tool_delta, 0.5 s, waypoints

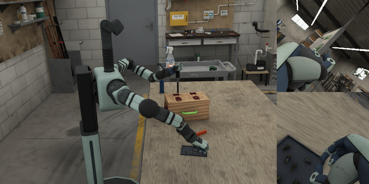R 312 867 1346, 8 96 28, 96 0 -28, 3, tips 15 28 90, 15 50 92, 5 36 62, -8 34 55. L 275 515 1888, 35 -31 -88, -86 26 -43, 0, tips 33 -53 87, 17 -31 66, 4 -27 62, -7 -24 57. Base. Camera 892, -2 34 94, 100 5 0

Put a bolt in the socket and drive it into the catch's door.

R500500500500500500499t500500500i500500500m500500500r500500500 L497502498500500500500t496489493i500495476m500489483r500488483 B500500500
